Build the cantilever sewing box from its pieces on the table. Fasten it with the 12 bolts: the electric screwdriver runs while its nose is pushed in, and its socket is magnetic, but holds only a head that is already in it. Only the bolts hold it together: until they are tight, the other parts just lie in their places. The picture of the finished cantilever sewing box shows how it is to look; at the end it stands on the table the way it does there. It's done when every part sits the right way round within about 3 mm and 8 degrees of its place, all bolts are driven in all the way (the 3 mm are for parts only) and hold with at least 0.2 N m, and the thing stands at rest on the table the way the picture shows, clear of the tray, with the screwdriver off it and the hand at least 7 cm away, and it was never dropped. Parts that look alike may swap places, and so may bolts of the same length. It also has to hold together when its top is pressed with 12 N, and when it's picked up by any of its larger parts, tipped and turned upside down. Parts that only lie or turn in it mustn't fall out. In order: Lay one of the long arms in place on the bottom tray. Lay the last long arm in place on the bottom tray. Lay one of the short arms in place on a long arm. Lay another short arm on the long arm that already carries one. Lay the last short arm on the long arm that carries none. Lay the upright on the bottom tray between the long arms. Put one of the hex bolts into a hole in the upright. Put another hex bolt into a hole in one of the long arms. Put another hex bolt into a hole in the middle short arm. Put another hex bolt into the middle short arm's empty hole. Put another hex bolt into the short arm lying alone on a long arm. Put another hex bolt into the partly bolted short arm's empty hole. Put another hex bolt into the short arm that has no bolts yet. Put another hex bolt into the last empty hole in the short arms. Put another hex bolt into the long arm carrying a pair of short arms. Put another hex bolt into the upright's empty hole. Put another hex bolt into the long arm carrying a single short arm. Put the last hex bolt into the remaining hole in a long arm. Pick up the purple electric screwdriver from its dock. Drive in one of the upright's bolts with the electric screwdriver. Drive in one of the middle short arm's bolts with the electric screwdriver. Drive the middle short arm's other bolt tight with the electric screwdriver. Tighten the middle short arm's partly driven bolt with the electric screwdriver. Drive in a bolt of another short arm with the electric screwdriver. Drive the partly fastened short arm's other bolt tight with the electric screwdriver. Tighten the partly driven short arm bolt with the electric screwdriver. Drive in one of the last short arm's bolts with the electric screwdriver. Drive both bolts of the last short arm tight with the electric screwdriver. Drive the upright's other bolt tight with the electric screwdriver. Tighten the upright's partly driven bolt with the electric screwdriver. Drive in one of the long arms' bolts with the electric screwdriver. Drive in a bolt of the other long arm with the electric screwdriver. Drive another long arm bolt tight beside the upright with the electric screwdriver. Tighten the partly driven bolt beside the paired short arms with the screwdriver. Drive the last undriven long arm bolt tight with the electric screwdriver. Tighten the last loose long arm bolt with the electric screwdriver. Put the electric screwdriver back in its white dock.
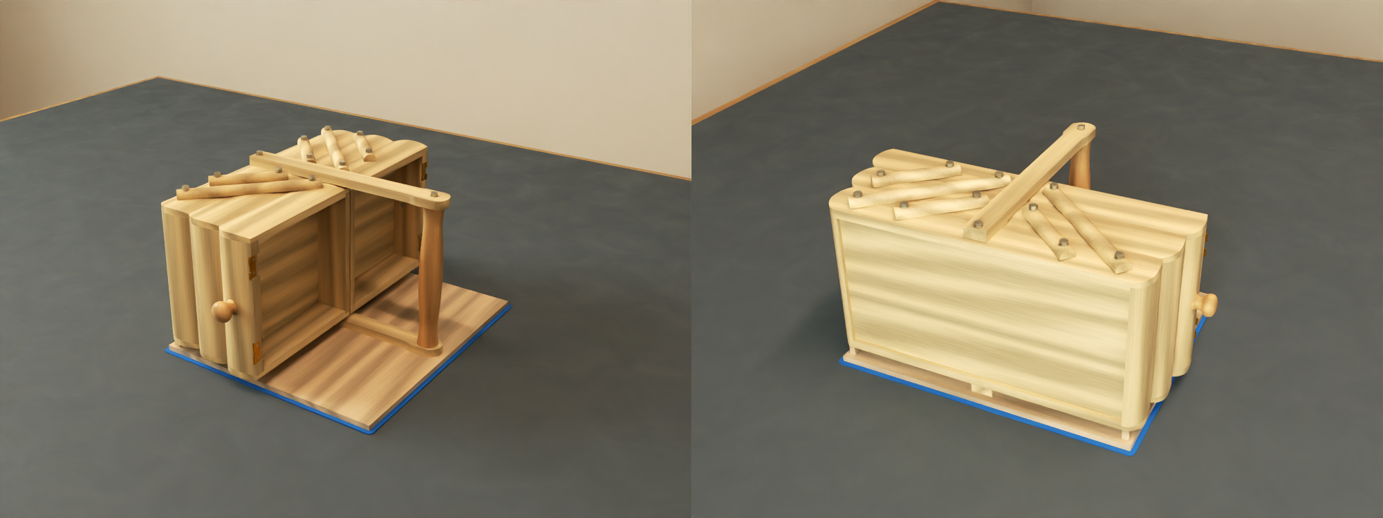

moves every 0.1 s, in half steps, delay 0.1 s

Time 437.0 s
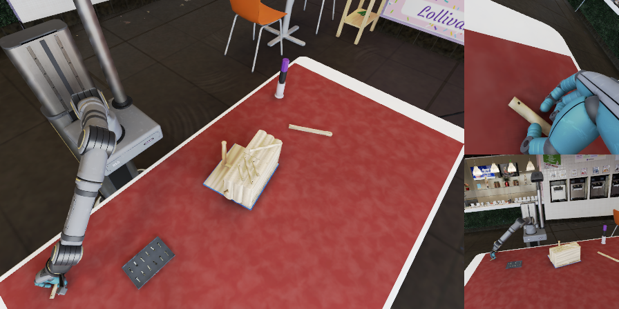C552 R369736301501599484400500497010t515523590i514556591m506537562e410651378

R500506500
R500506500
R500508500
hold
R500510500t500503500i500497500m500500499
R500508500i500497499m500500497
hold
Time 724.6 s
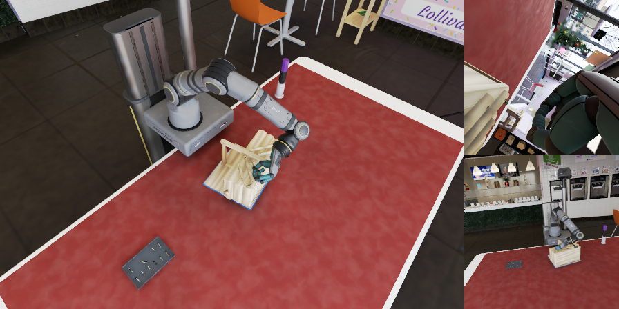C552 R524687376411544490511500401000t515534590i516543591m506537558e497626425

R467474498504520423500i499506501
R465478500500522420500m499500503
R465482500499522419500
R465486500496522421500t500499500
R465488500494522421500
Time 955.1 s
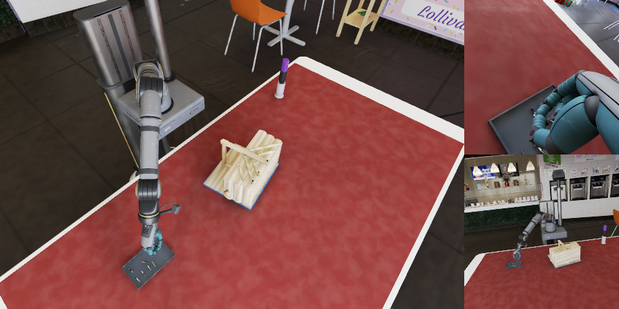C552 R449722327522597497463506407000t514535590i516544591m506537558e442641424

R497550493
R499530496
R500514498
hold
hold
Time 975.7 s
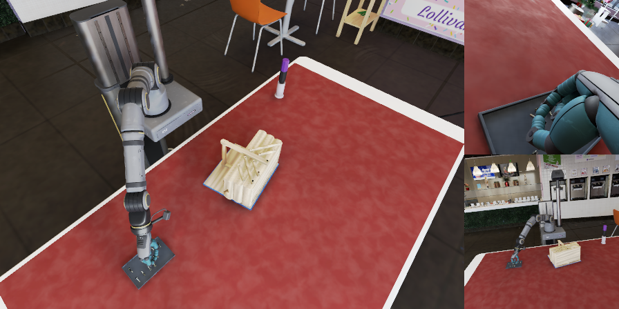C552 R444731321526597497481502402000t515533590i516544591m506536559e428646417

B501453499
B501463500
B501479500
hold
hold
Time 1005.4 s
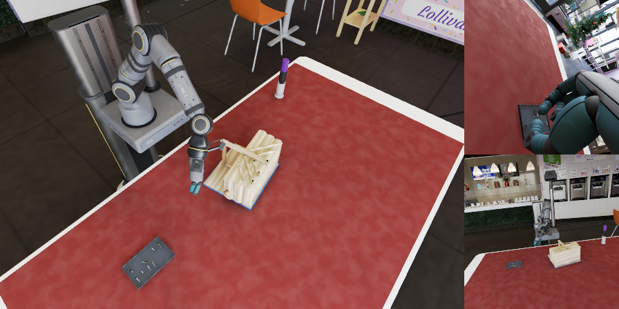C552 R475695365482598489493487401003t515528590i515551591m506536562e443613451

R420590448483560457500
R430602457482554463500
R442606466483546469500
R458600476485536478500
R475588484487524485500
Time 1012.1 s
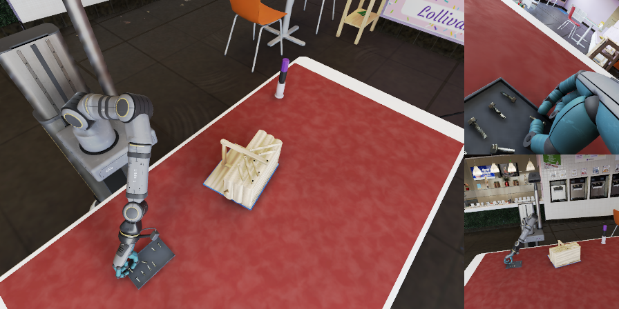C552 R425735313513596474440486421003t515528590i515551591m506536562e432643406

R501506502t500500501
R503506505
R504508507i500500501
R506508508
R506506508
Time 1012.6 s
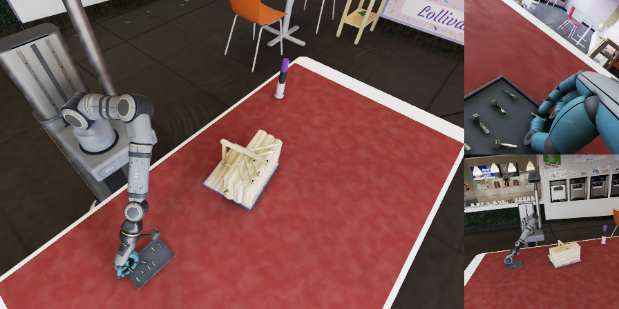C552 R426736313513596474440486421000t515530589i515551591m506536562e433643406

R506504508t499496502
R506504508
Rt499494503
Rt499497502i500499500
Rt500500501i501497498m500500498
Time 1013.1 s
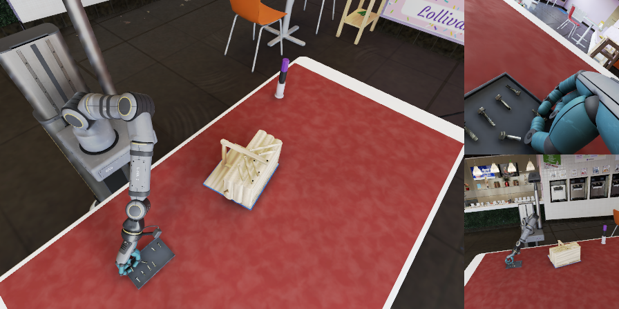C552 R427736315513596474440487421000t515531589i515551592m506536562e433643408

Rt500501500i501496498m500500497
hold
Rm500500497
Rm500500497
Rt500500501
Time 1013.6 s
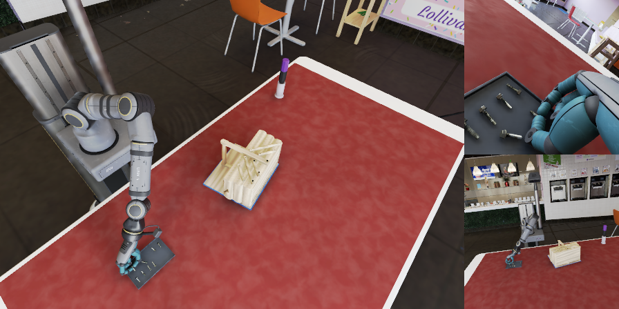C552 R427736315513596474440487421000t515532588i516547590m506536559e433643408

hold
R499504498i500499500m500501499
Rt500500501m500501499
R499506498
Rt500501501
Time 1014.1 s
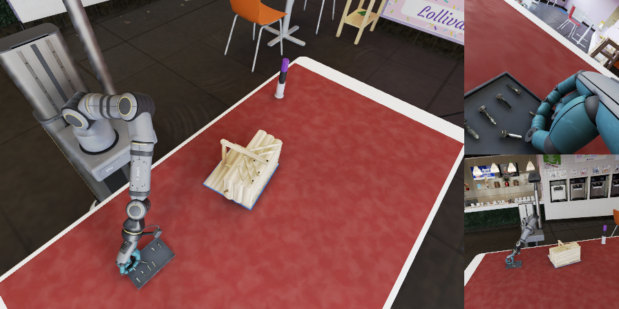C552 R427736315513596474440487421000t515533588i516546590m506537556e433643408

hold
hold
R500504498t499500501i500499500
hold
hold
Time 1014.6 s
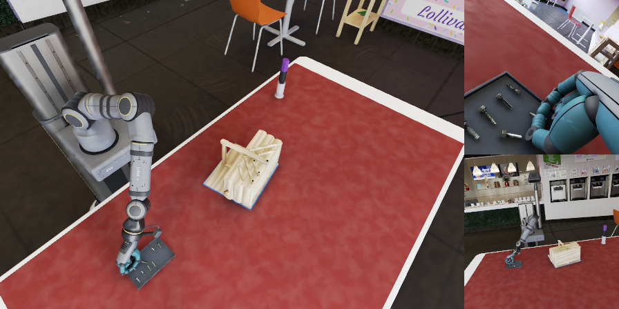C552 R427736315513596474440487421000t516534588i516546590m506537556e433643408

hold
Rt500500501
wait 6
Re523536526
hold
R500504498t499501501i500499500
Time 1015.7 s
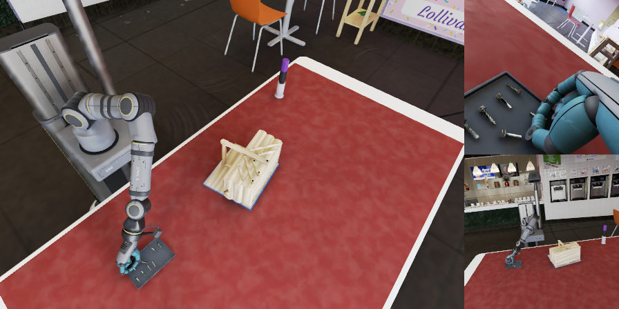C552 R427736315513596474440487421000t516534588i516546590m506537556e434644408

Rm500500499
Ri500498500
R499504498500500502500t500501500
hold
hold
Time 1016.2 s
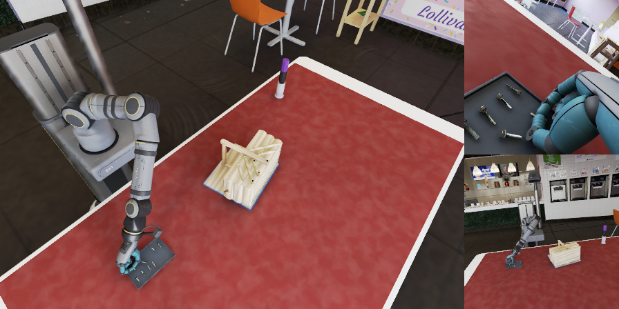C552 R427736315513596474440486421000t515534589i516545591m506537555e436647411

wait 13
R500500498
R498488500t500501500i500499500e499496506
R498478500m500500501
R498470500
R500474500
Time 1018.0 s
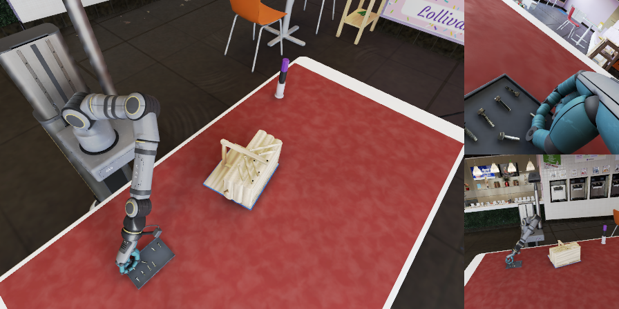C552 R427734315513596474440486421000t515534589i516545591m506537555e436647412

Rm500500501
hold
Rm500500501
Rt500501500m500500501
hold
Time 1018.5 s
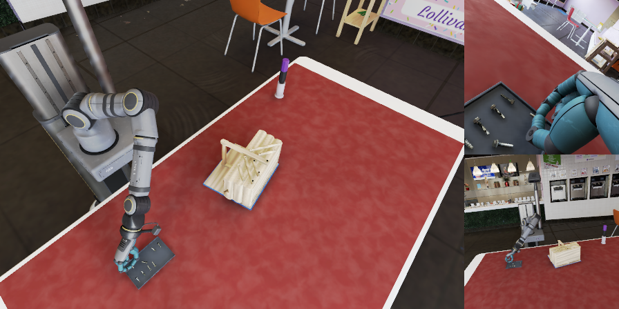C552 R427731315512596474440486421000t515534589i516545591m506537557e435644413

hold
Rm500500501
hold
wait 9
R500492500
R502476500500498500500
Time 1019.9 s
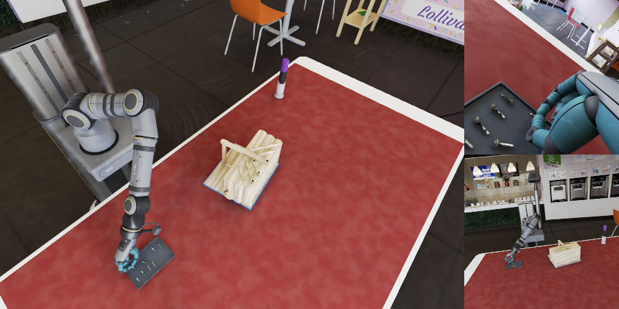C552 R427731315512596474440486421000t515534590i516545591m506537558e435644413

R507454504502496500500
R514432510503488505500
R524416518506480508500
R540410530509468512500
R552414541511464515500
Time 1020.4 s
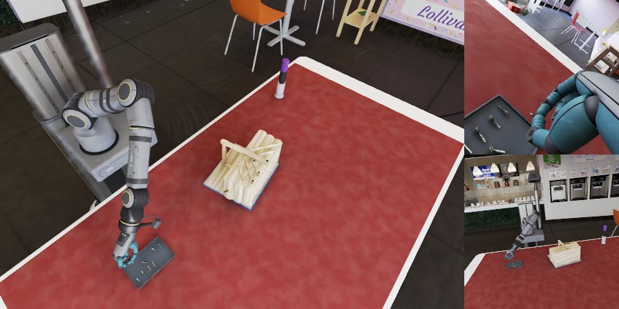C552 R430720317512596476446486417000t515534590i516545591m506537558e432635416

R564424550510460517500
R569434555510460517500
R569444555508460516500
R567452555506462518500t500501499
R568460553504462517500
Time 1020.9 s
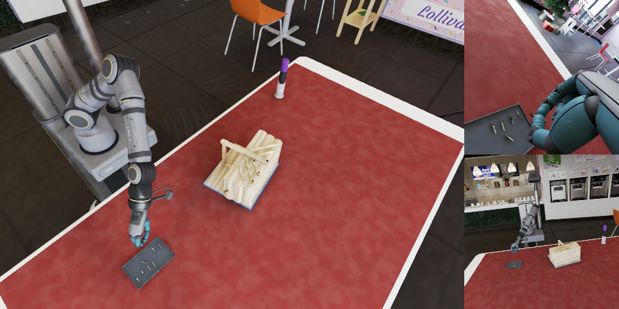C552 R443703329505599486475488404000t515534590i516545591m506537558e423621425

R570464553504464517500
R570468553505464515500
R571470554505466515500
R571474556502464517500
R574474559500464518500
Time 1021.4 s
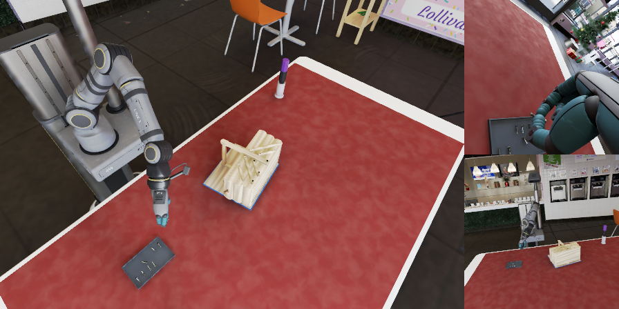C552 R458695341495599489505489401000t515534589i516545591m506537558e418616431

R577476564500460518500
R582478569497458520500
R590478571497456520500
R597478576495454521500
R598478579493452521500
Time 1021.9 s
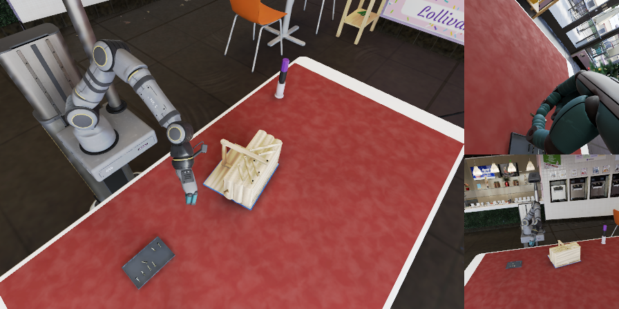C552 R476690356484597484537491407000t515534589i516545591m506537558e417616434

R597482585491450520500
R595486584489448520500
R595490586487448520500
R595494584485448519500
R595496584484448517500
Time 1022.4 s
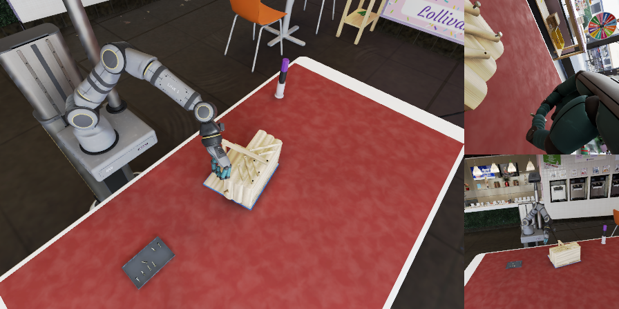C552 R498686374477592469571494429000t515534589i516545591m506537558e421620437

R595496584482448516500
R593498586480446514500
R591504585478446513500
R586512580479446511500
R577520567479448509500
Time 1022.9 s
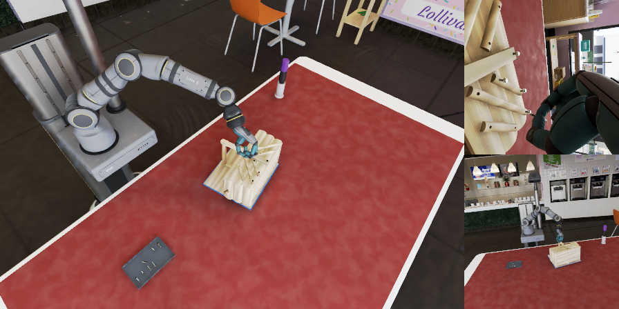C552 R520685394482583447593498465000t515534589i516545591m506537558e428629440

R561524554482454506500
R541528534487468503500
R524526522492480500500
R510518509
hold
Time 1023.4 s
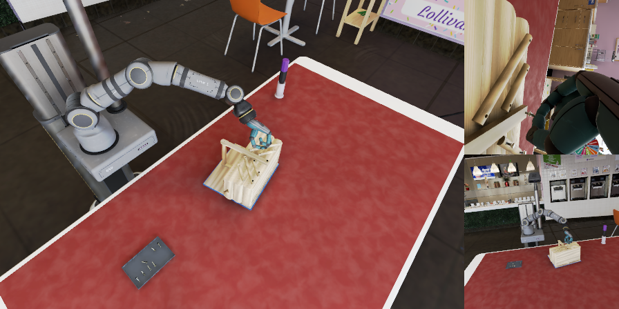C552 R534690405496575434600501495000t515534589i516545591m506537558e433637442

R499500498500500500500
hold
hold
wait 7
R499500498494500501500
R498502500485500501500
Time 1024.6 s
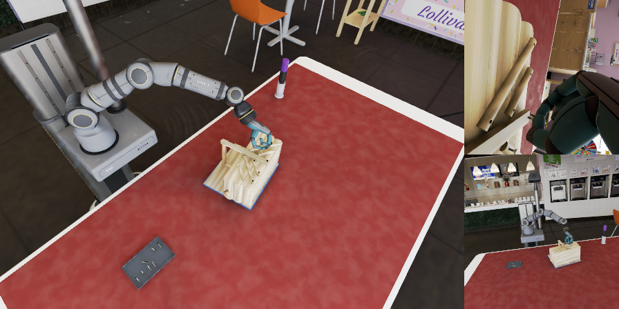C552 R534691405497574433600501496000t515534589i516545591m506537558e433637442

R498504500481500502500
R500502502479500501500
R500502500480500499500
R500502502480500499500
R498502500480500499500
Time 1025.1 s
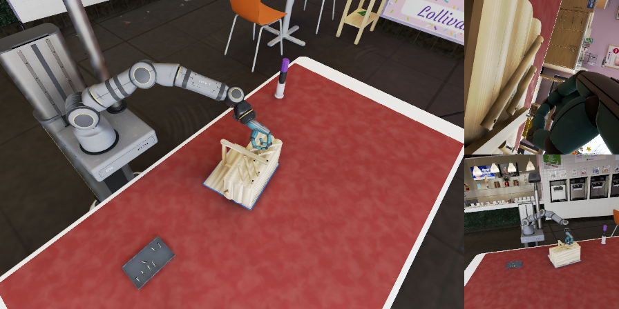C552 R534692405497563423600500496000t515534589i516545591m506537558e433640446

R500502500479500501500
R500502500479500501500
R500502500479500501500
R498504500479500501500
R500502502480500499500
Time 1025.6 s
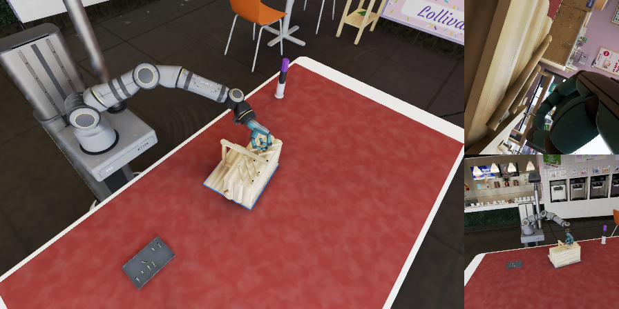C552 R534692405496550414600501496000t515534589i516545591m506537558e434645451

R500504502479500501500
R500502502482500500500
R498506500484500500500
R499510498485500501500
hold
